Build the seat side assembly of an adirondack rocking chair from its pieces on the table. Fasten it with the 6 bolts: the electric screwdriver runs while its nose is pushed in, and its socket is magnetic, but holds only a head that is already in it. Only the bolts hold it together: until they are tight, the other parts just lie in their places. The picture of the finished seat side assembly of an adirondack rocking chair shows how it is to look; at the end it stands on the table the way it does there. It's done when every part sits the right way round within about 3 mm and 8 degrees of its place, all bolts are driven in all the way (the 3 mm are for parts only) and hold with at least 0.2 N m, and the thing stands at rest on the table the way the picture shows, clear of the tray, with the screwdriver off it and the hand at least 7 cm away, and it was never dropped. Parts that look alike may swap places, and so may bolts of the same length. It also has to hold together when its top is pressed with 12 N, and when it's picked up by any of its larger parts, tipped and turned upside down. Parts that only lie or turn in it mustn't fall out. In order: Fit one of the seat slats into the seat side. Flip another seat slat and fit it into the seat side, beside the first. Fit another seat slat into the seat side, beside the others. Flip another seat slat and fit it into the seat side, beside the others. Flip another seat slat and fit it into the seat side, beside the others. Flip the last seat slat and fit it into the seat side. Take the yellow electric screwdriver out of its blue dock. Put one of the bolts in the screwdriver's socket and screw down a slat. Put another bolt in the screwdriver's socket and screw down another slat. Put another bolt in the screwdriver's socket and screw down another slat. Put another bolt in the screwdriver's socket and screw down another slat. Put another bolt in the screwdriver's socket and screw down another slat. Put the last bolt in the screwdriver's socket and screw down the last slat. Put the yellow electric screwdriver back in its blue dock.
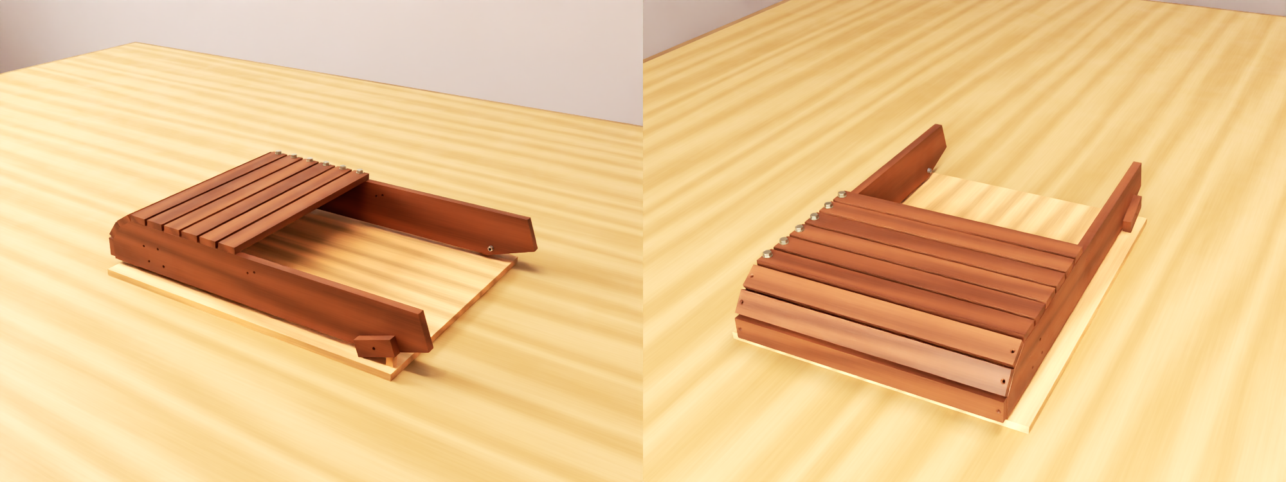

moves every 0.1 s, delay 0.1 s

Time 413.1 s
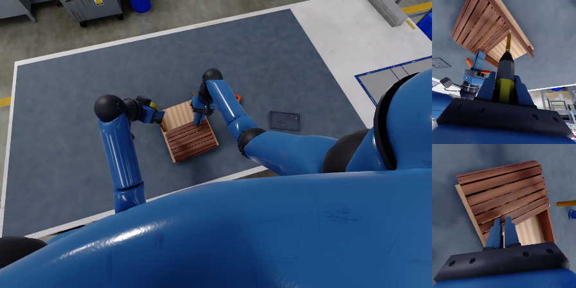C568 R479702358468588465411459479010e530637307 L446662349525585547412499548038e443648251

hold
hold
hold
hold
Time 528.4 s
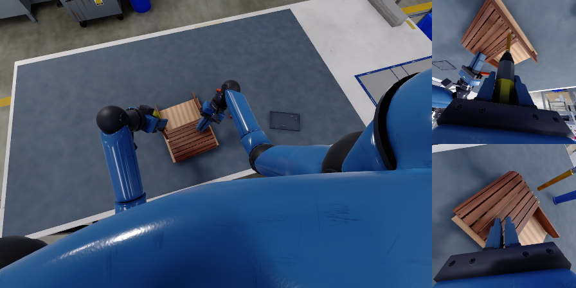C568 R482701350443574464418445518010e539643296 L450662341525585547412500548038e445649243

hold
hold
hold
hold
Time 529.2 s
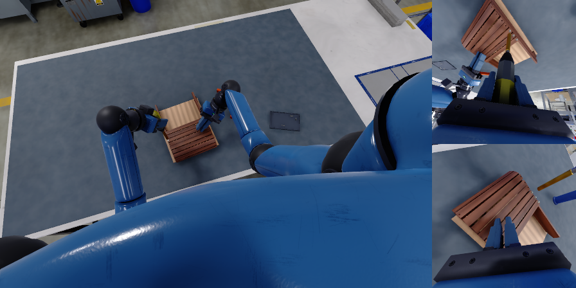C568 R482701350443574464418445518010e539643296 L450662341525585547412500548038e445649243

hold
hold
hold
hold
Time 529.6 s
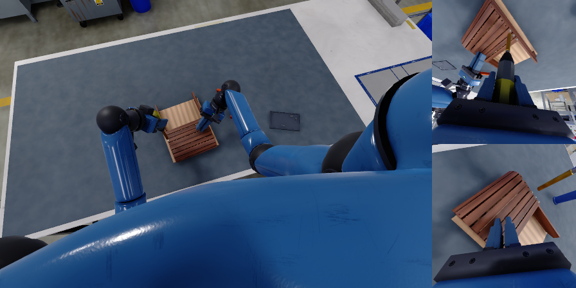C568 R482701350443574464418445518010e539643296 L450662341525585547412500548038e445649243

hold
hold
hold
hold
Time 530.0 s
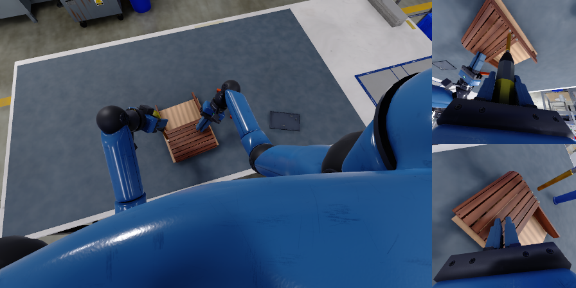C568 R482701350443574464418445518010e539643296 L450662341525585547412500548038e445649243

hold
hold
hold
hold
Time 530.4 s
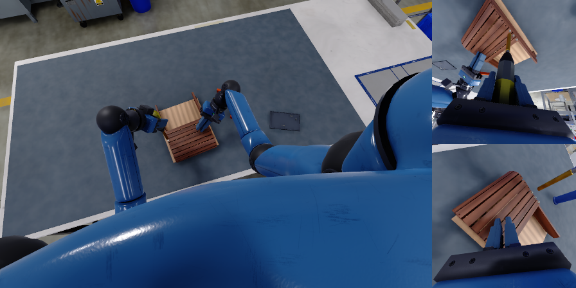C568 R482701350443574464418445518010e539643296 L450662341525585547412500548038e445649243

hold
hold
hold
hold
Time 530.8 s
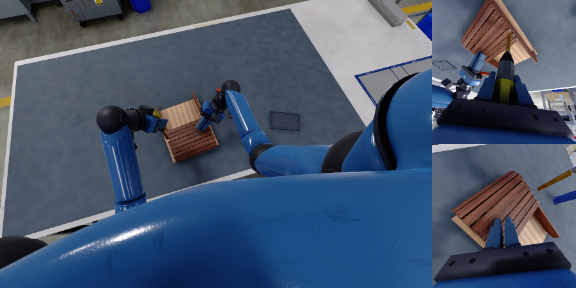C568 R482701350443574464418445518010e539643296 L450662341525585547412500548038e445649243

hold
hold
hold
hold
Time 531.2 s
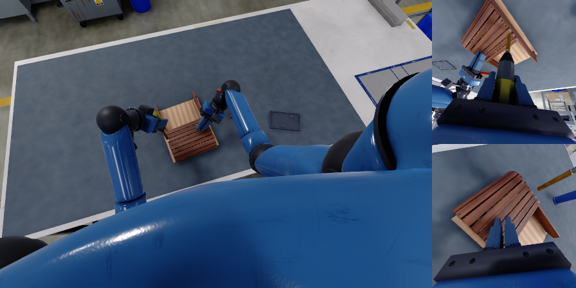C568 R482701350443574464418445518010e539643296 L450662341525585547412500548038e445649243

hold
hold
hold
hold
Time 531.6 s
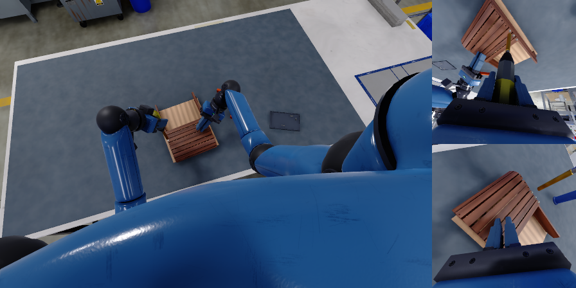C568 R482701350443574464418445518010e539643296 L450662341525585547412500548038e445649243

hold
hold
hold
hold
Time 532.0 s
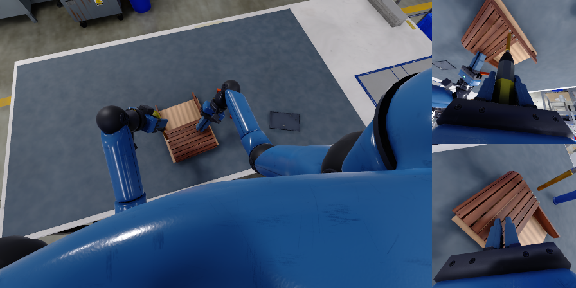C568 R482701350443574464418445518010e539643296 L450662341525585547412500548038e445649243

hold
R500500500 L500497500
R500497500 L502494501501500499500
R502493500501500500500 L508492501502498496500
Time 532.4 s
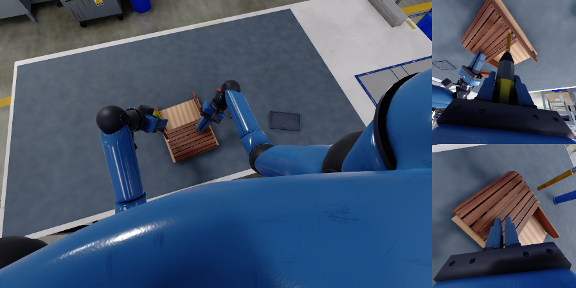C568 R482701350443574464418445518010e539643296 L450662341525585547412500548038e445649243

R506489500502499500503 L516492501502496492500
R513488501505497500500 L526495501503494487500
R520490503509495499500 L534499503504492482500
R529493505512493499500 L539505503504491478500
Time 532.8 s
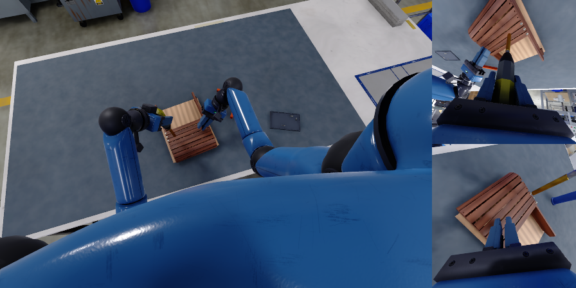C568 R485697350444576466418445514011e541644294 L457659341533579551410509543038e445649241

R536496506514490499495 L541510504503489476500
R539499506515489498500 L542514503501488475500
R540499507515489497500 L541516502500487475500
R540500507515488497504 L536517502499488477500
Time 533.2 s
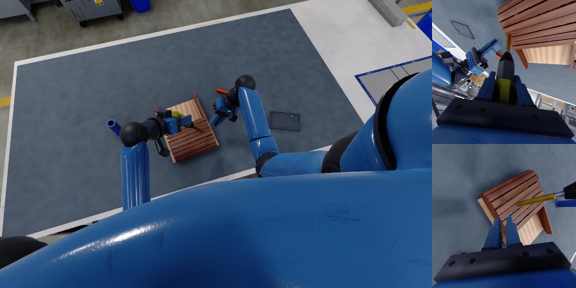C568 R500695353449583475416446491014e545646289 L475664344549563561413540529038e446649231

R540501506514487496500 L530516502499490481500
R541503506513487495500 L520512501499493487500
R541504507512487494500 L511508500499496492500
R541506506511487493500 L504504500499498496500
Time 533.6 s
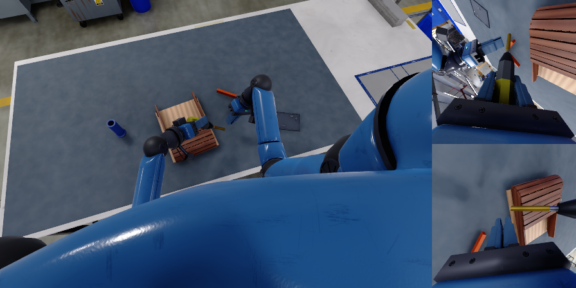C568 R518696356457589485418455464008e548647285 L488671345555549568424563516038e445649226

R541507505511486493500
R541508506510486493500 L500499500500500499500
R542510507509485492500
R542512507508485492500
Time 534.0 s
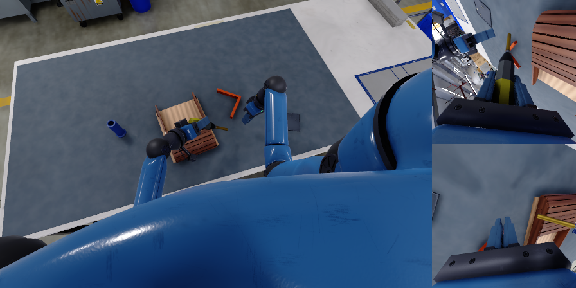C568 R536699359469595493425470441008e550647283 L489672345555547569426566514038e445649226

R542512506507485492500
R541513506506485491500
R541514506505484490500
R541516505504484491500 L500499499
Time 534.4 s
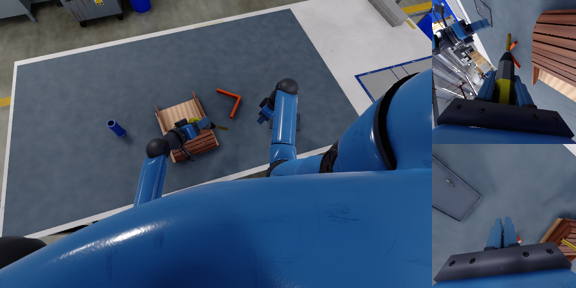C568 R555704362481598497438486422008e553647284 L489672345555547569426566514038e445649226

R541517505503484491500
R537515505502486491500
R531513504502488493500
R522509502501491495500
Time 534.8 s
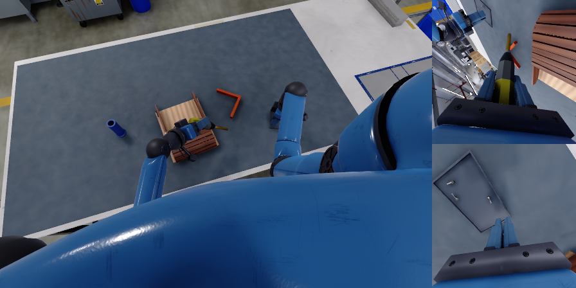C568 R572711364495600499458496409008e555646288 L489672345555547569426566514038e445649226

R513505502501495496500
R506502501
hold
R500500500500500500500
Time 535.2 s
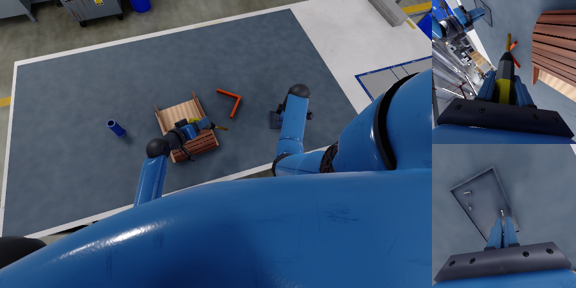C568 R579714365500600500466500406008e557646289 L489672345555547569426566514038e445649226

hold
hold
hold
R500499499
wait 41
R501501500
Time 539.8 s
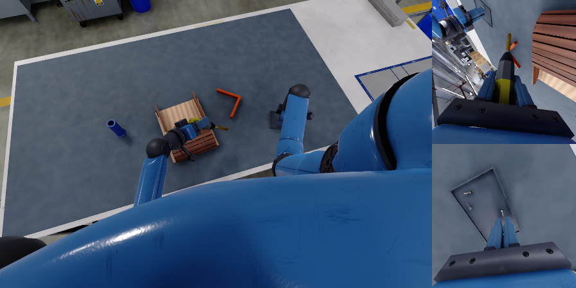C568 R579714365500600500466500406008e557646289 L489672345555547569426566514038e445649226

R502504499500501500500
R503506499
R503508499
R502507499
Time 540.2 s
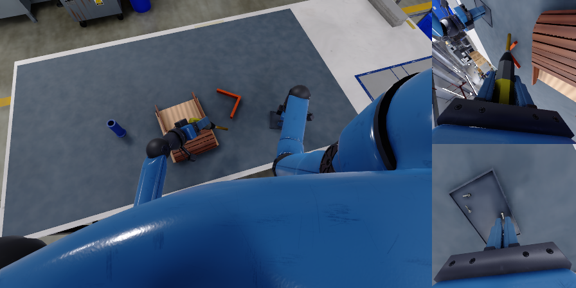C568 R580716365500600500465500406008e557646289 L489672345555547569426566514038e445649226

R501504499
R500502500
hold
hold
R500500500500500500492
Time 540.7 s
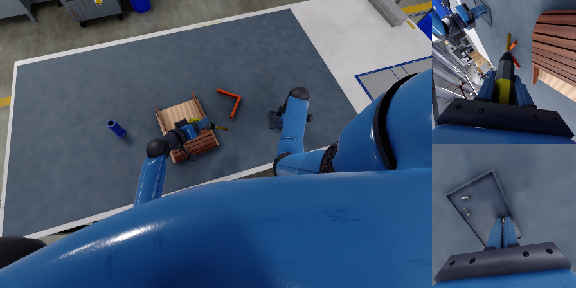C568 R581718365500600500465500406008e557645290 L489672345555547569426566514038e445649226

hold
hold
hold
hold
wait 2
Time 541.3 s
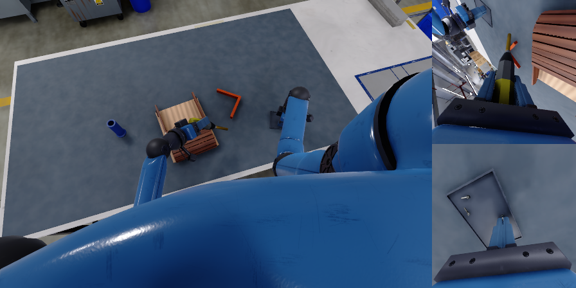C568 R581718365500600500465500406001e557645290 L489672345555547569426566514038e445649226

hold
hold
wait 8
R500498499499501500500
R499496499
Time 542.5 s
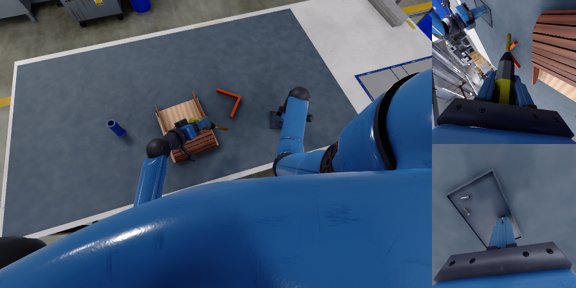C568 R581718365500600500465500406002e557645290 L489672345555547569426566514038e445649226

R495493500500505501500
R490491499500511502500
R483491498499519505500
R477492498498528507500
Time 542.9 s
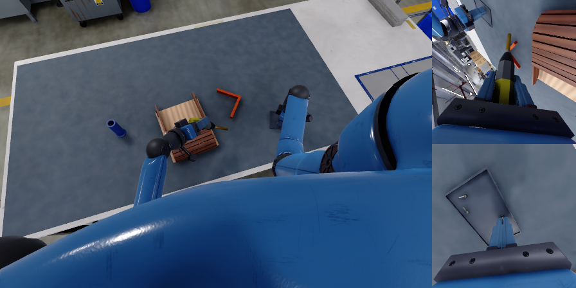C568 R578716364498600499457498410002e557646289 L489672345555547569426566514038e445649226

R472493498496533508500
R468494497494536509500
R467495496493538509500
R467495495492538509500
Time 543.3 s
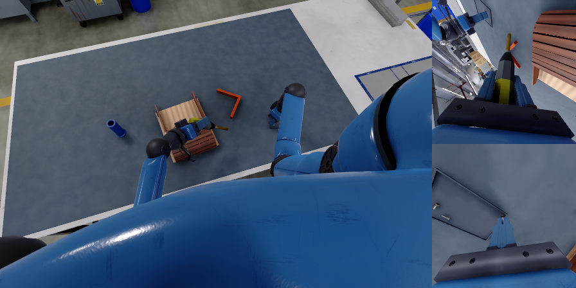C568 R568713364488599497425489435002e555646288 L489672345555547569426566514038e445649226

R468495494490537508500
R468495494488536508500
R469495493487536508500
R469496492485536507500
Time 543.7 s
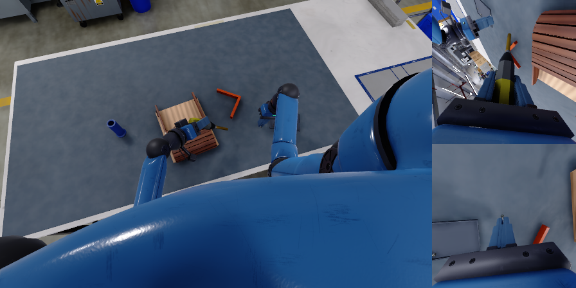C568 R552710361472596494404472496002e553647286 L489672345555547569426566514038e445649226

R469497491483535507500
R470497490482535506500
R471497490481534505500
R472497490480533505500
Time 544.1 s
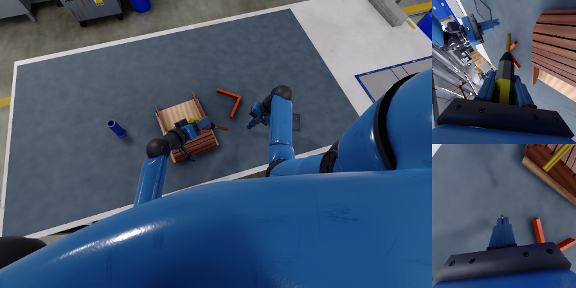C568 R538709357459591490421470553002e552647284 L489672345555547569426566514038e445649226

R473497490480531504500
R475496490480528504500
R479496491483522503500
R484495493488515502500
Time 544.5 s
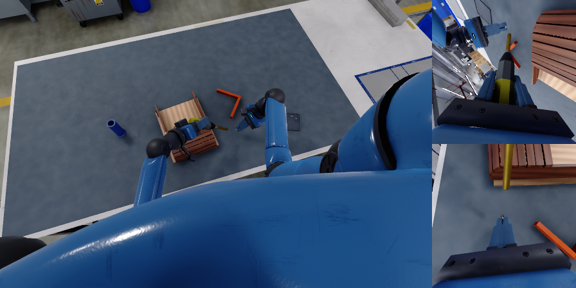C568 R526708353448584485457490590002e551647283 L489672345555547569426566514038e445649226

R489495495493509501500
R494497497497504500500
R498498499
hold
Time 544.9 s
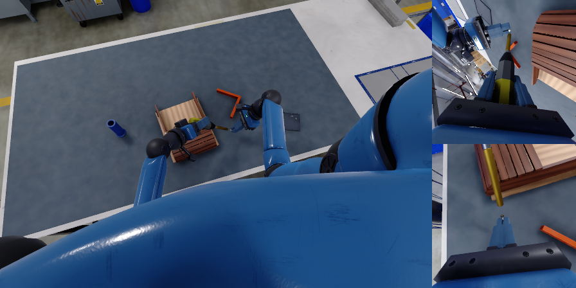C568 R521706351444581483472501596002e550648281 L489672345555547569426566514038e445649226

R500499500
hold
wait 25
L503501500
L506503500
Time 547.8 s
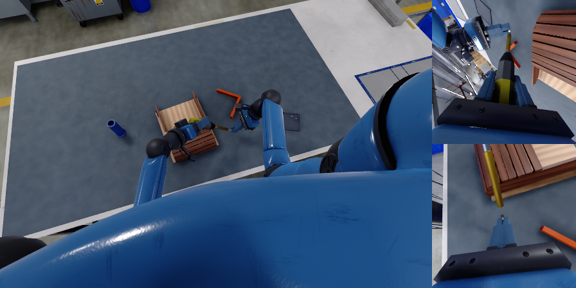C568 R521706351444581483472501596002e550648281 L489672345555547569426566514038e445649226

L506504500
L506505501
R500499500 L505504501
L503503501
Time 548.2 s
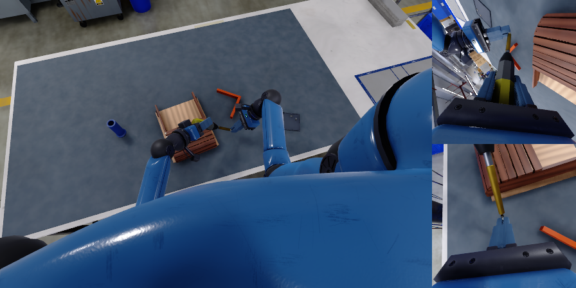C568 R521706351444581483472501596002e550648281 L492675346555547569426566514038e445649227

L502501501
L501500501
R500499499 L500501501
L499501499
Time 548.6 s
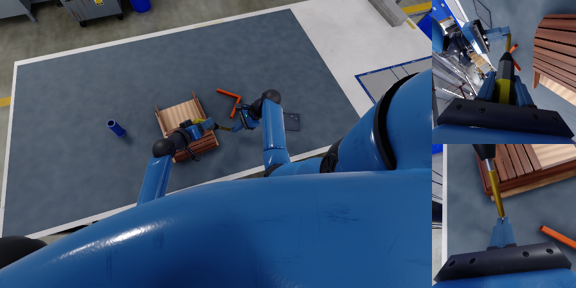C568 R521706351445582483472501596002e550648281 L493676346556547568426566514038e445649227

L499500498
L501499498
hold
L502499499
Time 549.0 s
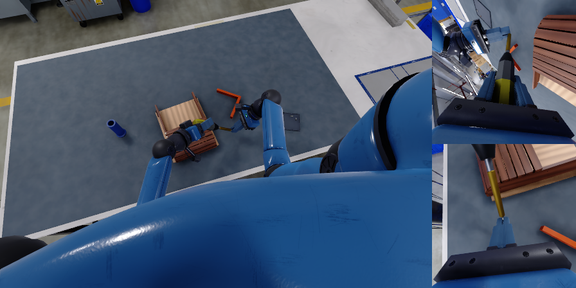C568 R521706351445581483471501596002e550648281 L493675346555547569426566514038e445649227

L501499500
L501498501
L500499501
L499499501
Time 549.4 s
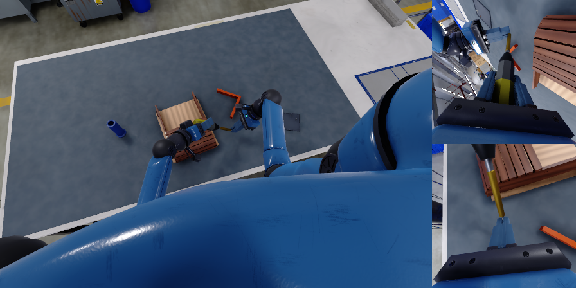C568 R521706351445581483472501596002e550648281 L493675346555547569426566514038e445649227

L499500500
L499500499
hold
L501499499
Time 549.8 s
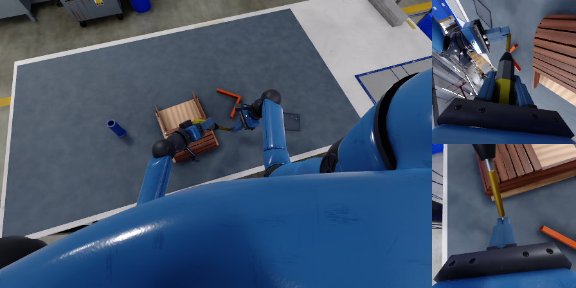C568 R521706351444581483472501596002e550648281 L492676346556547569427567514038e445649227

hold
hold
hold
L500499500
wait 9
L501500500
L502501500
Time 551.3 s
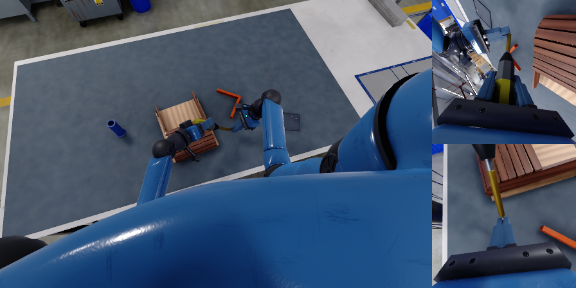C568 R521706351444581483472501596002e550648281 L493675346555547569426566514038e445649227

L503502500
R499499500500500501500 L503503500
L503503500
L503502500
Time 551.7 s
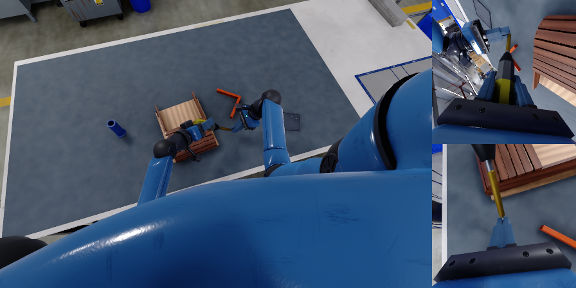C568 R521706351445582483472501596002e550648281 L493676346555547569426566514038e445649227

L502501500
R499498499 L500499499
hold
hold
